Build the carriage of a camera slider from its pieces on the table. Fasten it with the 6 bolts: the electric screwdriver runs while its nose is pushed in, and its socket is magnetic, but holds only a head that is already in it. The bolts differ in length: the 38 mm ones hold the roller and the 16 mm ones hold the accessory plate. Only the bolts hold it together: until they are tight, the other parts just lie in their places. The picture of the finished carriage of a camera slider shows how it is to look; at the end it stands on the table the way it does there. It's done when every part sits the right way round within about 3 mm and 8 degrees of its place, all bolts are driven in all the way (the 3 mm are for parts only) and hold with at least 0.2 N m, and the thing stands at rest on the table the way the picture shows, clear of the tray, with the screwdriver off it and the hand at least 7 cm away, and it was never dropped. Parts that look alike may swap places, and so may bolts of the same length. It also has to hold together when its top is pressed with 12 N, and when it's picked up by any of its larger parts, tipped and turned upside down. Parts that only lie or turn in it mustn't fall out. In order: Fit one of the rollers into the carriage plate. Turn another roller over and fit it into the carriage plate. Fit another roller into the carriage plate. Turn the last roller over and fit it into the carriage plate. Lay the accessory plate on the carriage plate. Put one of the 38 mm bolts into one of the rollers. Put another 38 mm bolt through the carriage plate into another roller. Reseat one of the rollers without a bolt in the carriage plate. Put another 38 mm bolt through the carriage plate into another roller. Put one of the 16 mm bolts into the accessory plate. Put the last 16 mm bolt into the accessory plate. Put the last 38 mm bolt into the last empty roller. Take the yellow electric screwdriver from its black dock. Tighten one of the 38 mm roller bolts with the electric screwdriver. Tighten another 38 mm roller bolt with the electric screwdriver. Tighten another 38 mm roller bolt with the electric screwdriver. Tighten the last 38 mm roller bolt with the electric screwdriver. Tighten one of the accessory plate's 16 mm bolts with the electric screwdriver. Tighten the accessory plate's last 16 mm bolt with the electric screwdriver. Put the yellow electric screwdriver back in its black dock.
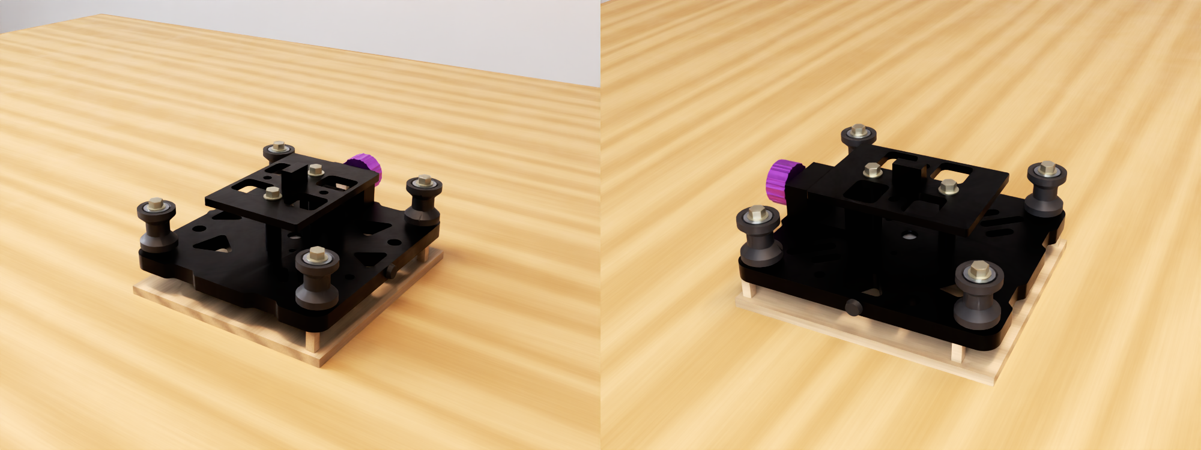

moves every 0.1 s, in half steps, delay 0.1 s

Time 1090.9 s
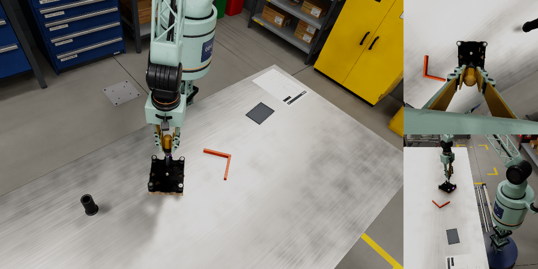C550 R487702403499600505400498509032e492511450

hold
hold
hold
hold
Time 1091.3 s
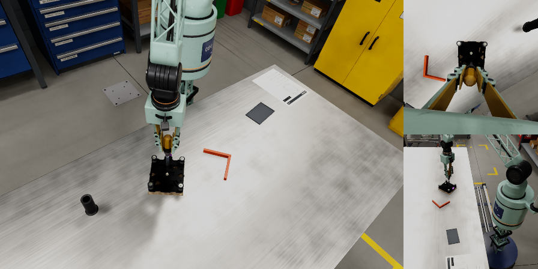C550 R487702403499600505400499509032e491511450

hold
hold
hold
hold
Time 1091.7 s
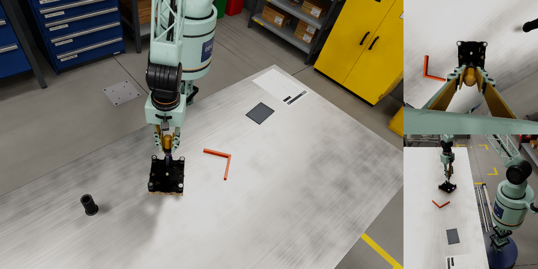C550 R487702403499600505400498509032e491511450

hold
hold
hold
hold
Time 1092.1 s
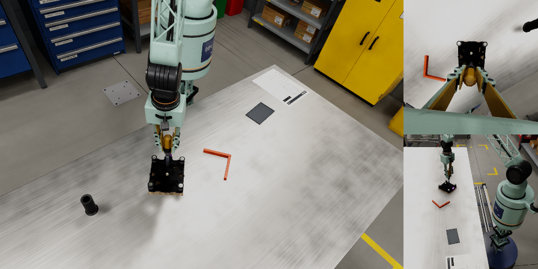C550 R486702403499600505400499509032e491511450

hold
hold
hold
hold
